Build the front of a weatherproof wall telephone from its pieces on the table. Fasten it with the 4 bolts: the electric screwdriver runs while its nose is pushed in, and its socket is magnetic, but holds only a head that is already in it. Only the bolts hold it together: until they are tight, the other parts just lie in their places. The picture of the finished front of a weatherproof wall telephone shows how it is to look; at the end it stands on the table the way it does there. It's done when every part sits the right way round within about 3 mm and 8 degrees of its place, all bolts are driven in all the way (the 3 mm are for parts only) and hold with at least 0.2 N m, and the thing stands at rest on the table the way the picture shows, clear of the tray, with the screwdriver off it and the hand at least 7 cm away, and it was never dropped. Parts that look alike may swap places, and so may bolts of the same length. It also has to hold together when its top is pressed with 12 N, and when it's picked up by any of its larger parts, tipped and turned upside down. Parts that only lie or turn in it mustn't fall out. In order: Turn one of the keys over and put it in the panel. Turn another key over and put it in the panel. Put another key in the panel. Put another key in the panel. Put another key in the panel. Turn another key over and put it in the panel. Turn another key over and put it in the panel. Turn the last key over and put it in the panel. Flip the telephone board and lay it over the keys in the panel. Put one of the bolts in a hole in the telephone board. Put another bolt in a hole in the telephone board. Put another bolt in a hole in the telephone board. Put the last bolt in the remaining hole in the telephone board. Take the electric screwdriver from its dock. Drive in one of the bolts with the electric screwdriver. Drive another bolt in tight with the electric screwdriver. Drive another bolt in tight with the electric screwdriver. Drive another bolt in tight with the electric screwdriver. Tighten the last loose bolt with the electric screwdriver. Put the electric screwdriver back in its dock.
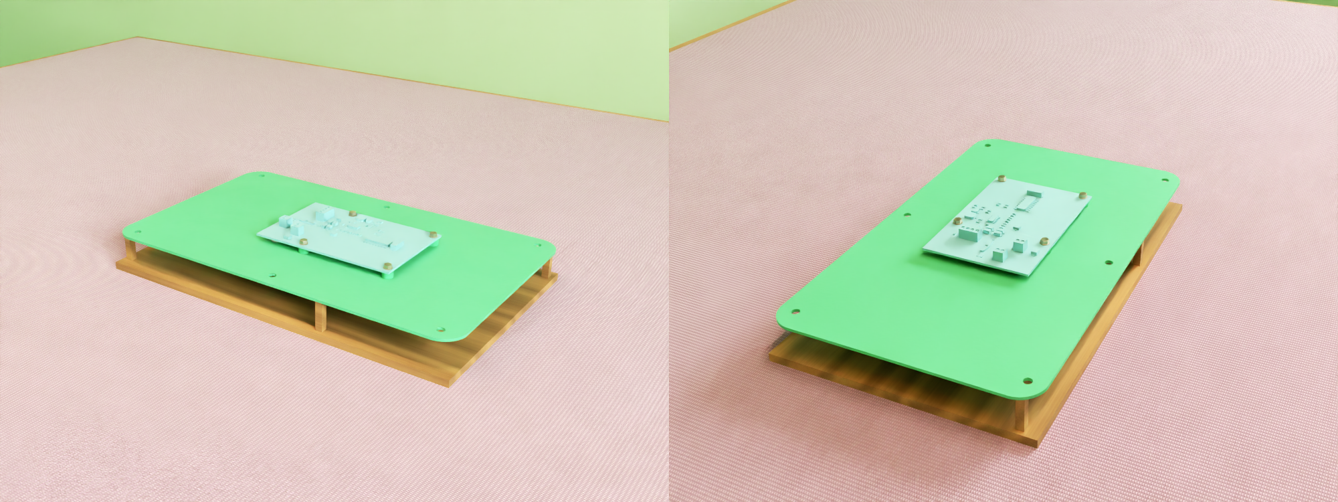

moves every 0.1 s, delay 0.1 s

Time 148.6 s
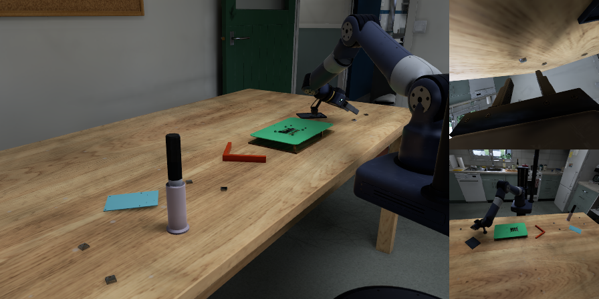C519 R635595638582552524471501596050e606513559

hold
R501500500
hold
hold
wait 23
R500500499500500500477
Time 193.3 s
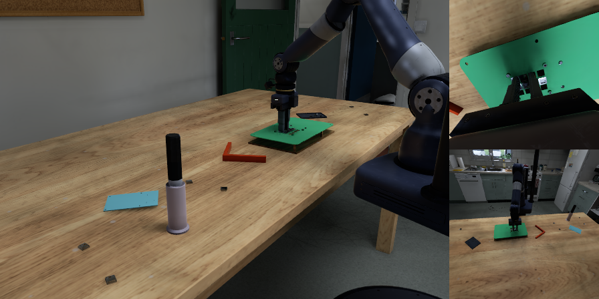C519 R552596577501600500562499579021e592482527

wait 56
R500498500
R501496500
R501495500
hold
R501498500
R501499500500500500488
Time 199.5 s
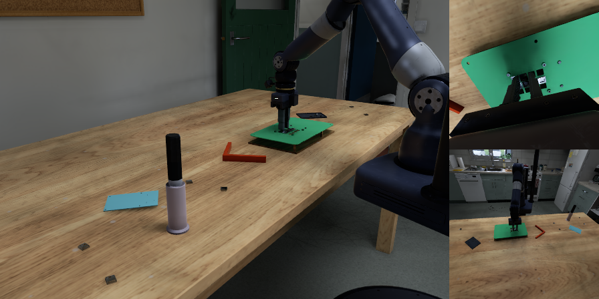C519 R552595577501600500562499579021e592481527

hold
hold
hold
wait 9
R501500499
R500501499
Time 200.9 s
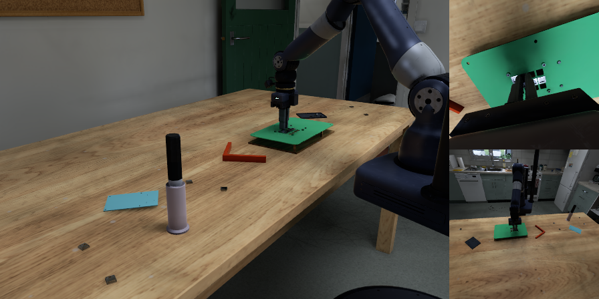C519 R552595577501600500562499579008e592481527

R500501500
R500501500
R501502500
hold
R500501500
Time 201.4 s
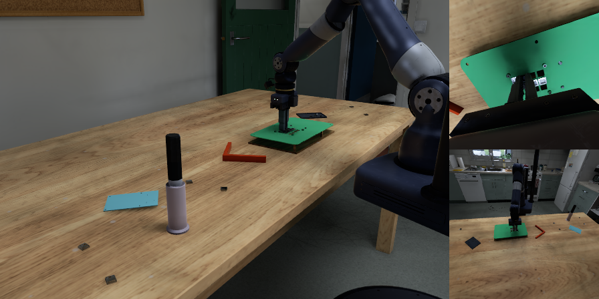C519 R552596577501600500562499579008e592482527

R500501499
R500502499
R501502499
R501499500
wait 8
R501499499
R501497499
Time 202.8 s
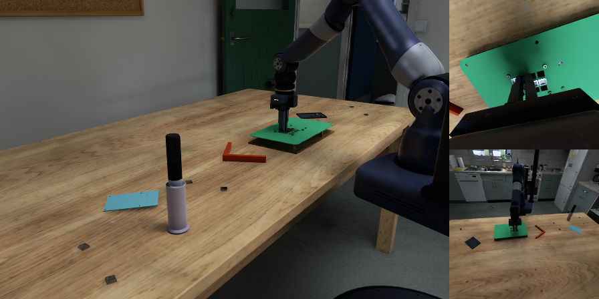C519 R552596577501600500562499579008e591482527

R501496499
R501495499
R501495499500500500522
R500494500
R500495500
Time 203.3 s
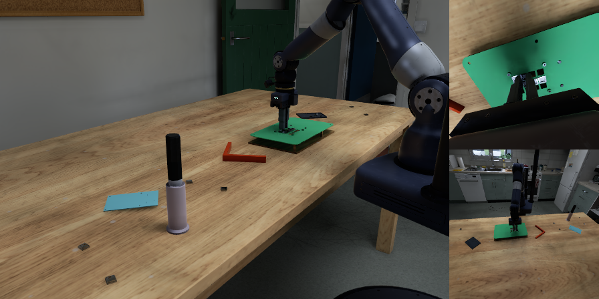C519 R552594577501600500562499579019e592481526

hold
hold
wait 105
R501498500
R501496500
R501492500
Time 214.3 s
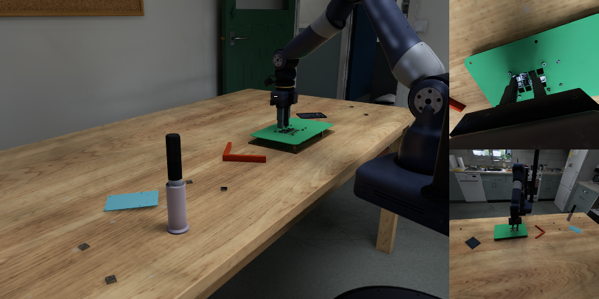C519 R552593577501600500562499579030e592481526

R501487500
R500482500
R500480500
R501482500
R501486499
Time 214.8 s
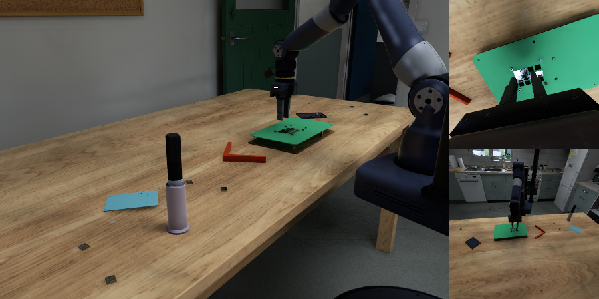C519 R552584577501600500562499579030e595478523

R501490499
hold
hold
hold
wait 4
B501495500
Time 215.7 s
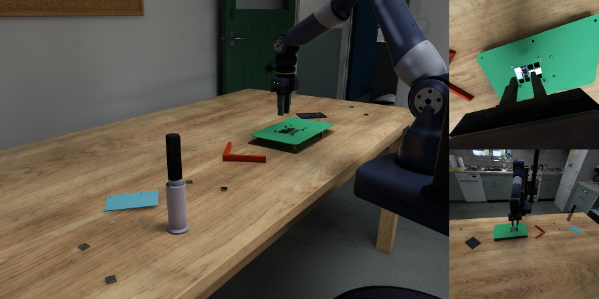C519 R552582577501600500562499579030e595477522

B505483500
R502499501500500501500 B510469499
B514457499
B515452499
B514453499
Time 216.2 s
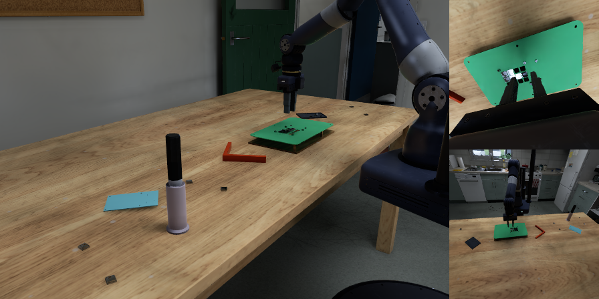C519 R562582590500600500562500578030e608476537

B512462499
B508475500
hold
hold
hold
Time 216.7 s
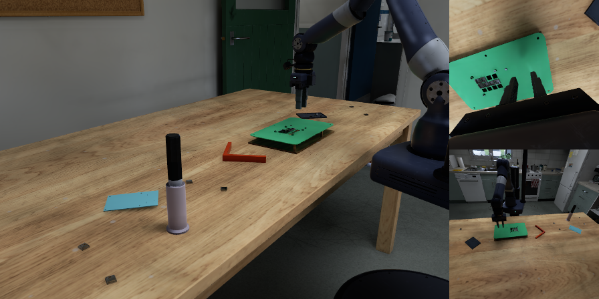C519 R572582602500600500562500578030e615476546

hold
R501500500
hold
hold
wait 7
R501499500500500500514
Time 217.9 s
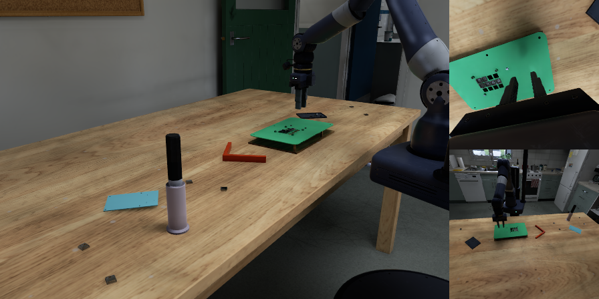C519 R571582601500600500562500578030e615476546

R505500503500501500500
R511501507500502500500
R519502513500505500500
R527503519500507500500
R534503525500509500500
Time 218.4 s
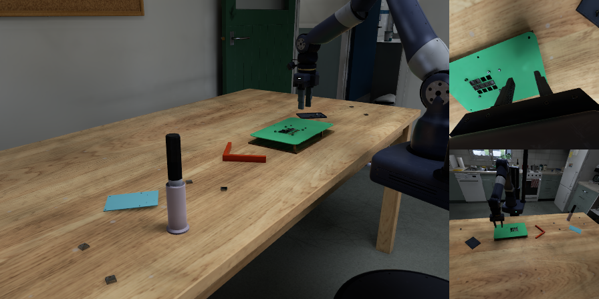C519 R579583606500600500567500574044e618477548

R538502530500510500500
R541502531500511500500
R542503530500512500500
R542504530501512500500
R541504529501511499500
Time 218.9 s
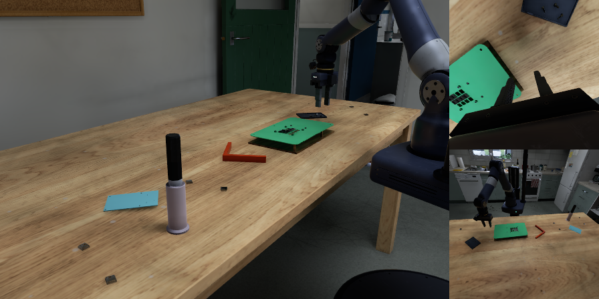C519 R601585623500600500581500558044e627480557

R543503530501511499500
R544504530500512500500
R543503529500512500500
R542503529500511500500
R541504531500511500500
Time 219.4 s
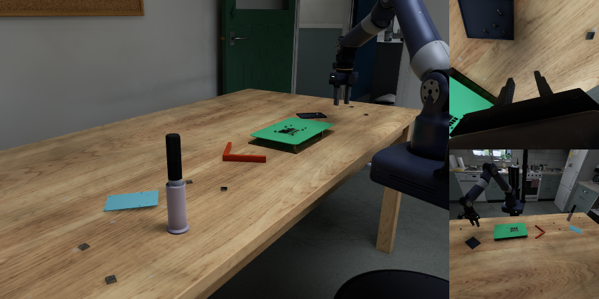C519 R623587637500600500591500541044e636484565

R542504533501512499500
R541506532501511499500
R540509529500510500500
R537513526500508500500
R531514522501505500500
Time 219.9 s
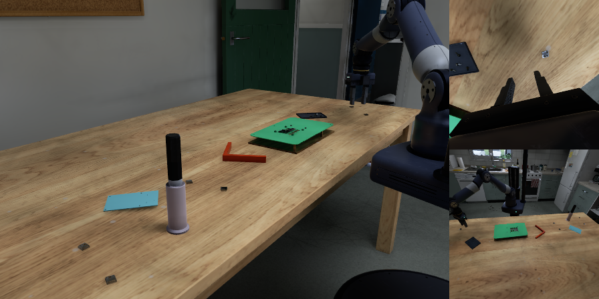C519 R647592655500600499598500520044e648499578

R524515517501503500500
R519516512
R513513508
R509508506
R505504503
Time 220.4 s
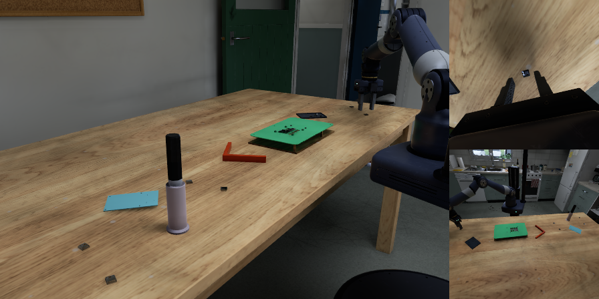C519 R657600662500600500598500518044e653509584

hold
hold
hold
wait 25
R500499499500504500481
R500500499500511500500
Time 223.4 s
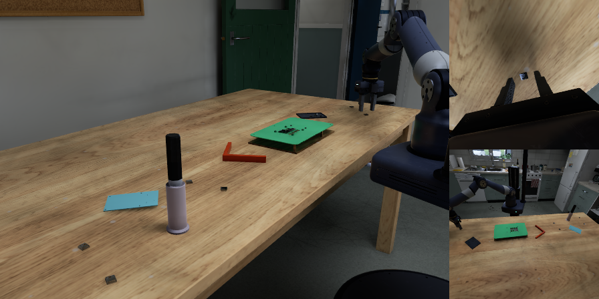C519 R657600662500600500599500517042e654509584

R499500499500522499500
R499500498500536499500
R500500498500545500500
R501500499500551500500
R500500499500553500500
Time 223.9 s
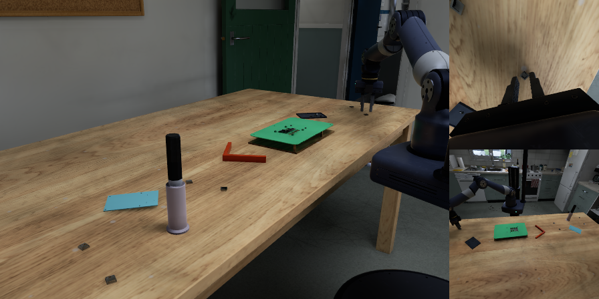C519 R657601662501600499586499448025e653509584

R499501498501552500500
R500502498501548500500
R500503499500540500500
R500505499500528500500
R499505499500514500500
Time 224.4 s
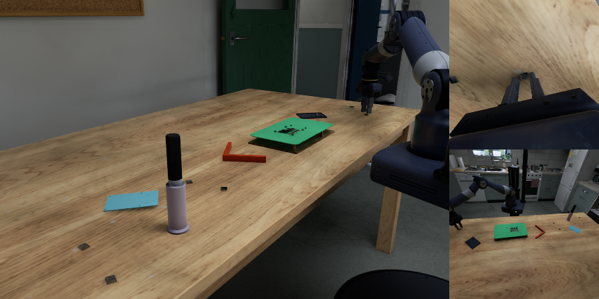C519 R657602661500600499526499403025e653509584

R499503499500505500500
hold
hold
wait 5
R501500499
R501501499
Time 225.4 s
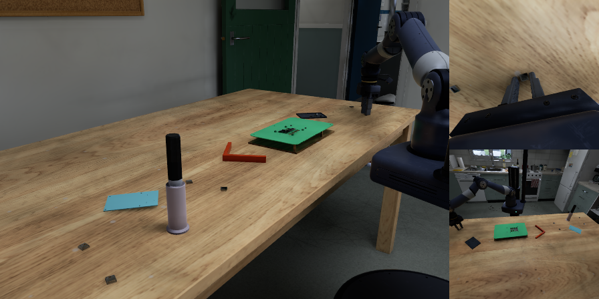C519 R657604661500600499518499402025e653510584

hold
R500501498
R500501498
R500501499
R500501499
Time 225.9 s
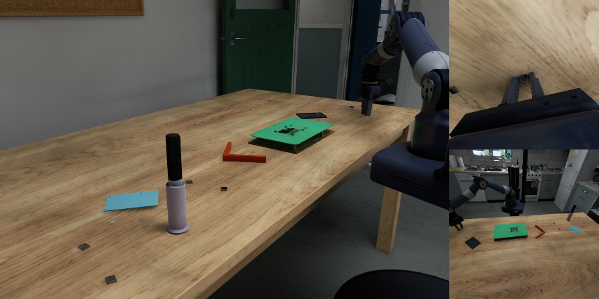C519 R657605661500600499518499402025e653511585

R500502499
R500502499
R500499499
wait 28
R501498499
R501496499
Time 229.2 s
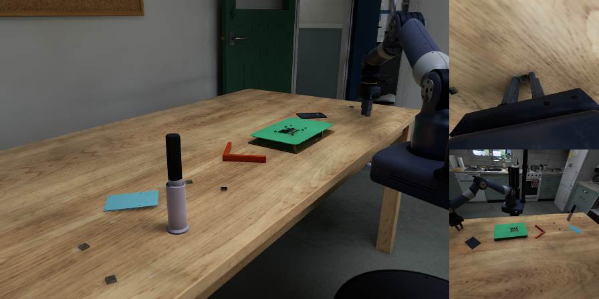C519 R657605661500600499518499402025e653511585

hold
R500498499
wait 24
R500499499500500500497
R500499499500500500496
R500499499500500500508
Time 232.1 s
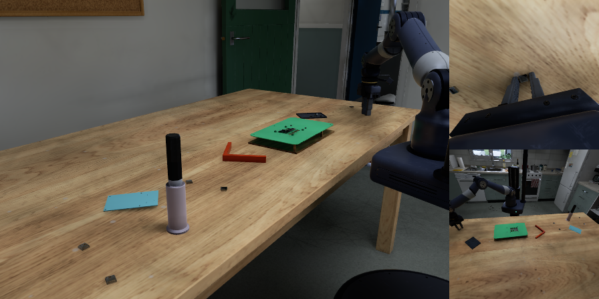C519 R657604661500600499518499402021e653510584

R500499499500500500497
hold
R500499499501500500497
hold
R501499499500500500497
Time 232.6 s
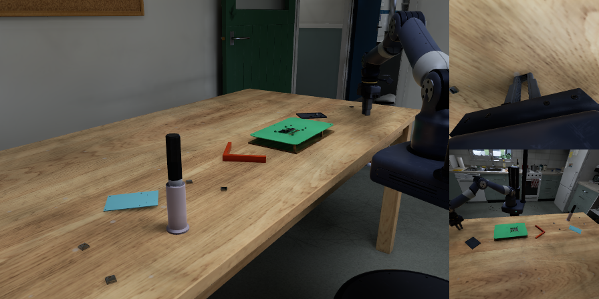C519 R657604661500600500518500402016e653510584

hold
hold
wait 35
R499497500
R498493499
R495485496501497500500
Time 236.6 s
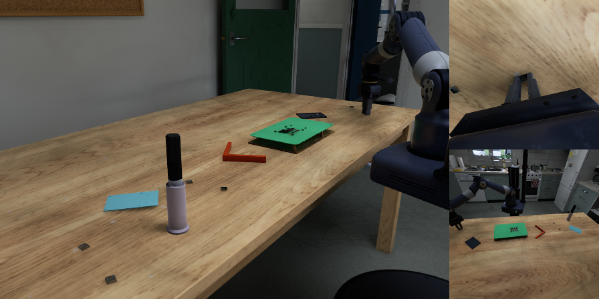C519 R657603661500600499518499402016e653510584

R491478492501494500500
R485470487500490500500
R479468482499486500500
R471472476500481501500
R467481471500477501500
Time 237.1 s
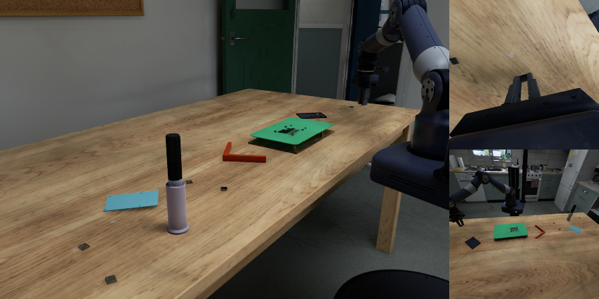C519 R649590655500600500536500407016e650499578

R464489468500474500500
R461494466500472500500
R460498466499471500500
R458500466499470500500
R458502466500470500500
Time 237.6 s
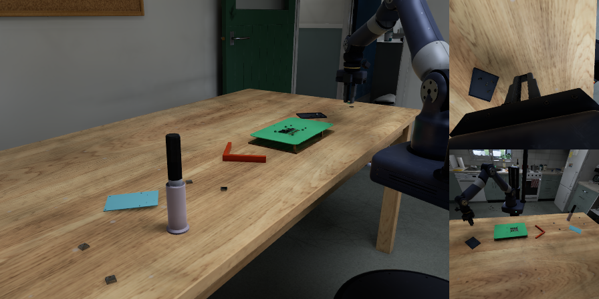C519 R625586636500600500581499442016e638484565

R459502465500470500500
R460501463499469500500
R461500462499469501500
R460499464500471501500
R458499465500471500500
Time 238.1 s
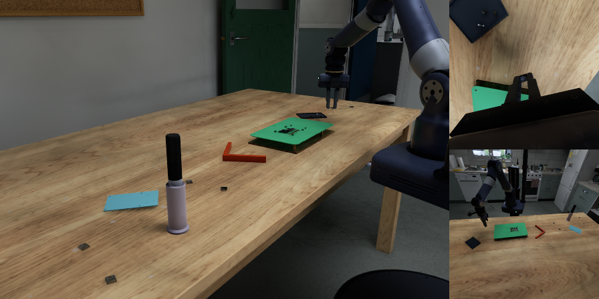C519 R604587619500600500600500491016e629479557

R457499465500470500500
R459500466499470501500
R459499467499470501500
R460499467500470500500
R462501466500471500500
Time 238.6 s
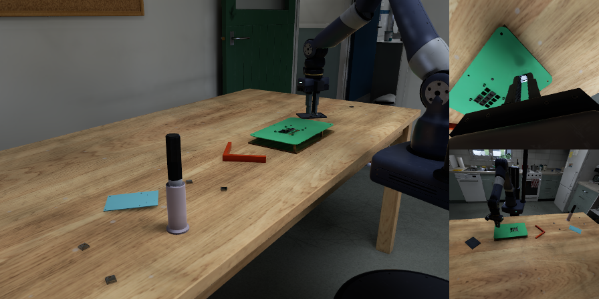C519 R578587599501600500586499551016e617476546

R464505465500474501500
R465508466500479501500
R467510469499485500500
R473512475499492500500
R480513482500497501500
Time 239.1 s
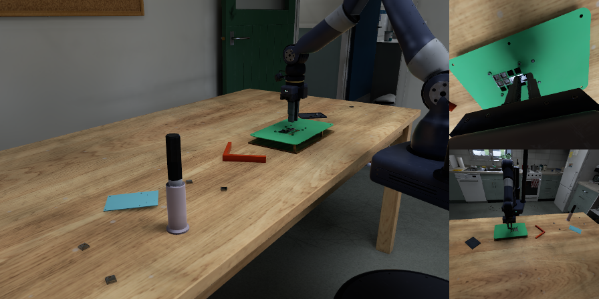C519 R560591584501600500563499577016e608477541

R488510491500499501500
R495507497
hold
hold
R501499500
hold
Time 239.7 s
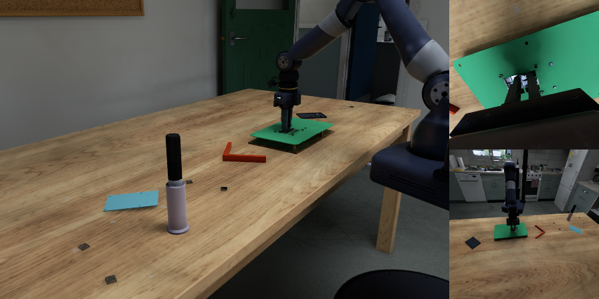C519 R555595580500600500562500578016e603480540

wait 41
R501500500
R500500501
R500500501
R501501500
hold
R500500500
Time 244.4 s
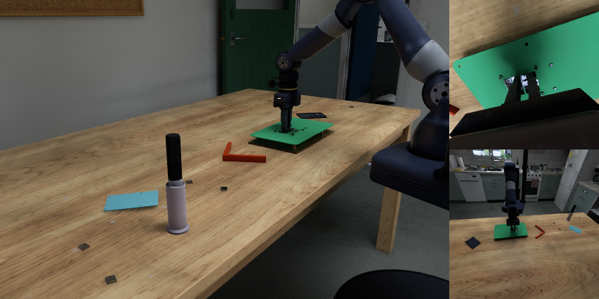C519 R555596581500600500562500578016e603480541

R500500500
hold
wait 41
R502500499
R502500498
hold
